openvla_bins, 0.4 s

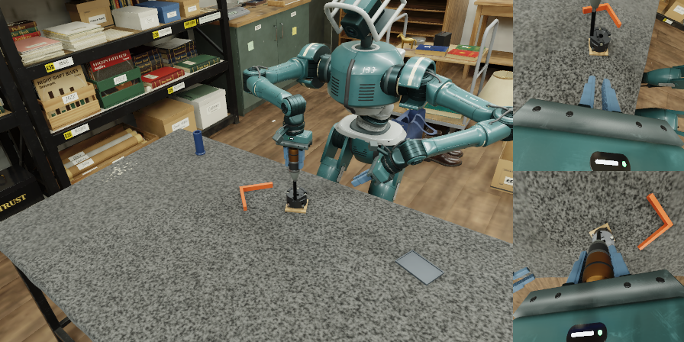R 127 -25 1316, 6 85 53, -89 -19 41, 38. L 329 32 1286, -61 42 67, 46 -50 73, 14. Base. Camera 1671, -7 -84 -54

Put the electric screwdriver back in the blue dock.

126 113 119 128 128 128 0 128 128 128 128 128 128 32 128 128 128
